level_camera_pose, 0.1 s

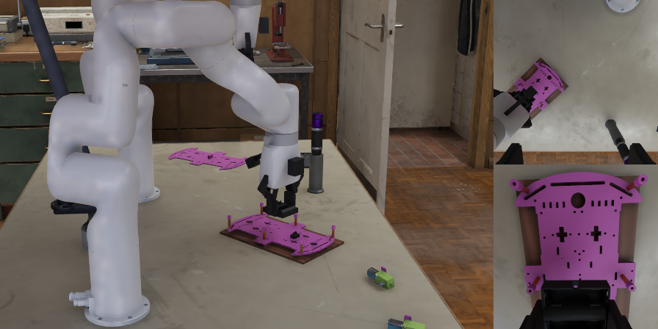R 79 615 1634, 0 100 0, 70 0 71, 54. L -4 321 1812, 0 100 0, -8 0 100, 89. Camera 709, 0 30 95, 100 0 0
R520654658500600500570500571054 L499580703500600500492500600089

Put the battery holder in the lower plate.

R520660660500600501569499573043
